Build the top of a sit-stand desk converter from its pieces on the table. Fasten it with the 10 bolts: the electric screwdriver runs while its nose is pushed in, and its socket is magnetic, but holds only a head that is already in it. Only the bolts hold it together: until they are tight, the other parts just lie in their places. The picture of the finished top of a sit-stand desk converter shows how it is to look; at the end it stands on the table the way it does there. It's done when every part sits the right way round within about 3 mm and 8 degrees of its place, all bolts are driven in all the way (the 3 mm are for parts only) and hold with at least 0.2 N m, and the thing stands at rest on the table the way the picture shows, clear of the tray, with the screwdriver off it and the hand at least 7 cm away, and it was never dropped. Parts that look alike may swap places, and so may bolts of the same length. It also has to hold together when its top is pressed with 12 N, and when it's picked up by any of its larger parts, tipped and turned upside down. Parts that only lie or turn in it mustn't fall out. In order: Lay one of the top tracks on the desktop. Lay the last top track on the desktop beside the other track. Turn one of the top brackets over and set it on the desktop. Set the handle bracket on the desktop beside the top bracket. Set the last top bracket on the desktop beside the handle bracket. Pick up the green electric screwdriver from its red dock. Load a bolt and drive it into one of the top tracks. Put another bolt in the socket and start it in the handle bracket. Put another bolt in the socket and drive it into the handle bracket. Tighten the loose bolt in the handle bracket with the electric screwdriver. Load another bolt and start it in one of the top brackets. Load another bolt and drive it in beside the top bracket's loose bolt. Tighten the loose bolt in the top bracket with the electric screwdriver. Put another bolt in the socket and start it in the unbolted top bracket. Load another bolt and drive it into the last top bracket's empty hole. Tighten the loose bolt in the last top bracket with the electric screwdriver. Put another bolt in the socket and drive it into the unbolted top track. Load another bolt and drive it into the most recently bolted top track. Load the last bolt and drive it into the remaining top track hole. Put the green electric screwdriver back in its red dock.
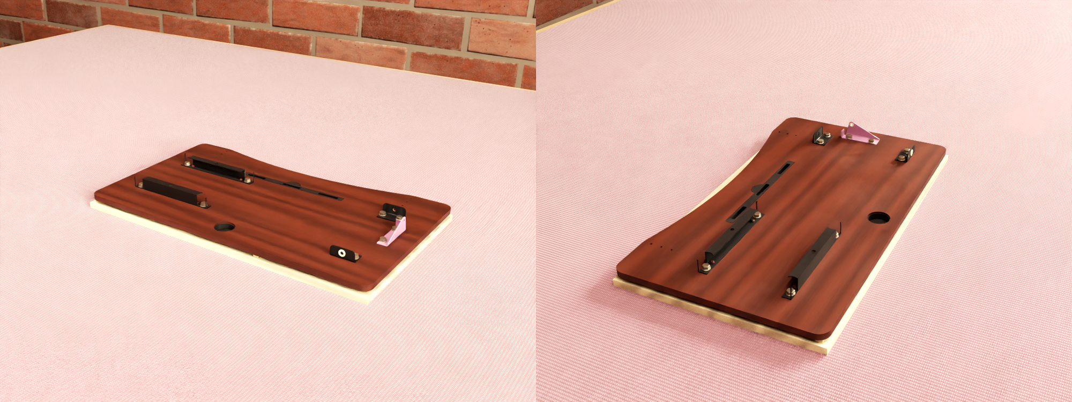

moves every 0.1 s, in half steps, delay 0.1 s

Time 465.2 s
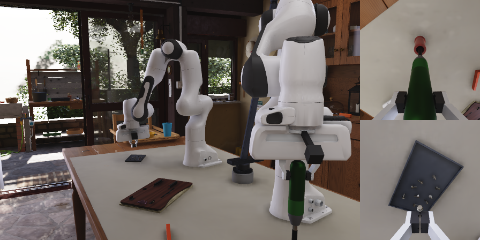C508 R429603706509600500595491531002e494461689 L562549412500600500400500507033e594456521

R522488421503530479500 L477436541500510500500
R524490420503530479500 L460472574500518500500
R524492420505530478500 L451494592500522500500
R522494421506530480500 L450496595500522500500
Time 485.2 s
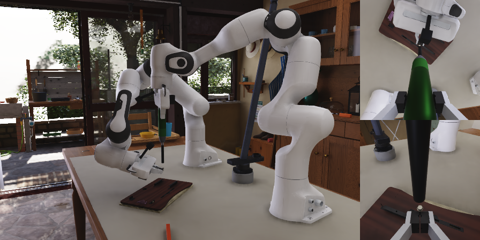C508 R480595566596526492492500400002e455496650 L480541566499600500481499598033e595460542

R498484501
hold
R500498500
hold
hold
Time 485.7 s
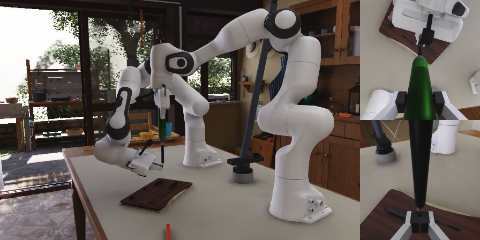C508 R479593566596526492492500400002e456494650 L480541566499600500481499598033e595460542

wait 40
L500500500
L500502500
L498502501
hold
L500498500
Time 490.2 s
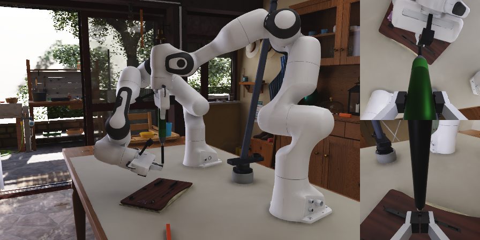C508 R479593566596526493492500400002e456494650 L480541566499600500481499598033e594460542

hold
hold
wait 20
L500500500
L500504500
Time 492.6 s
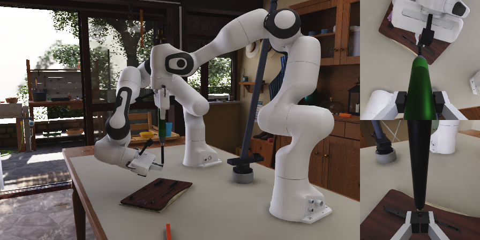C508 R479593566596526493492500400002e456494650 L480541566499600500481499598033e594460542

L500506500
L500504500
hold
hold
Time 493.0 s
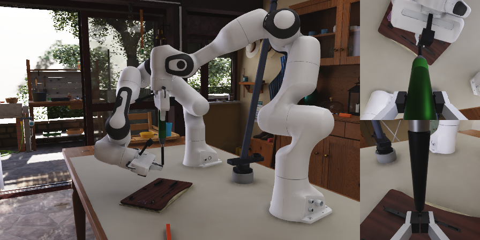C508 R479593566596526493492500400002e456494650 L480542566499600501481499598033e594460542

hold
hold
Le493494478
hold
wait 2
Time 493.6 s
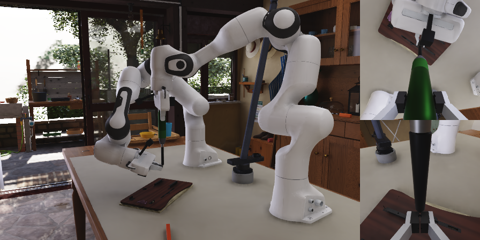C508 R479593566596526493492500400002e456494650 L480542566499600500481499598033e593459539

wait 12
L500500500
hold
L500502500500506500500
L500502500500518500500
L500502500500530500500
L500502500500534500500
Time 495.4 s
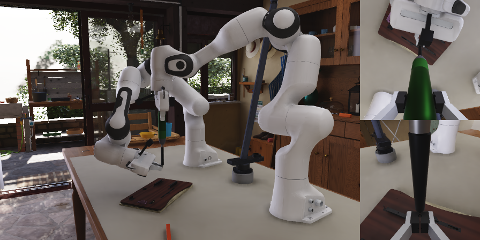C508 R479593566596526492492500400002e456494650 L480543566499600500490500600033e593459538

L499500498500534500500
R500502500 L500498500500532500500
L500498500500532500500
R500500500 L499498498500488500500
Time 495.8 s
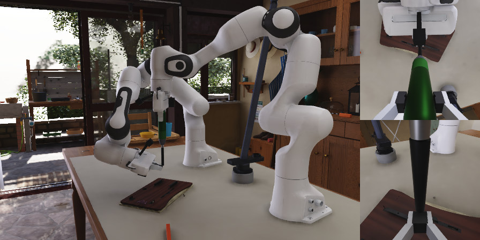C508 R479593566596526493492500400000e456494650 L480543566499600500513500599033e592459536

R500498500
hold
L500498500500502500500
hold
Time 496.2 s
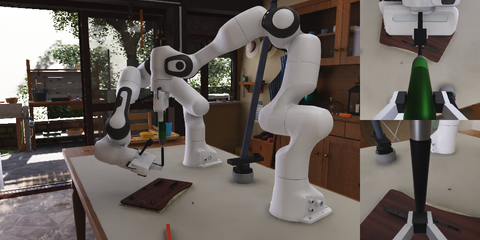C508 R479593566596526493492500400000e456494650 L480543566499600500508500600033e592459536

hold
hold
R493500500500500500518
R472500502
R450500504
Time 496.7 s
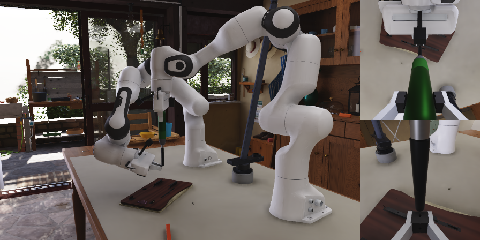C508 R477593566596526493492500400015e455495650 L480543566499600500508500600033e592459536

R431500507
R425498506
R437500506
R459500503
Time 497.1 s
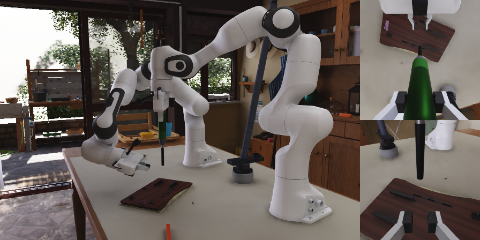C508 R462593568596526492492500400018e452500651 L480543566499600500508500600033e592459536

R482500502
R496500501
hold
hold
hold
